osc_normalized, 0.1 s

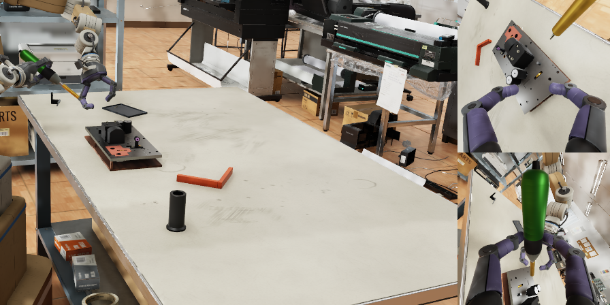R 276 5 981, 26 96 -8, 57 -9 82, 27, tips 0 -22 146, 0 21 145. L 444 47 874, 32 -59 -74, -85 16 -50, 46, tips 0 32 130, 0 -31 131. Base. Camera 833 -2003 1457, 2 94 -33, 100 1 8

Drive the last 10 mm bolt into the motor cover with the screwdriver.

[0.087, -0.098, 0.041, 0.031, 0.133, -0.090, 0.81, 0.000, 0.000, 0.000, 0.000, 0.000, 0.000, 0.008, -0.084, 0.020, -0.214, 0.077, 0.127, 0.27, 0.000, 0.000, 0.000, 0.000, 0.000, 0.000, 0.000, 0.000, 0.000]
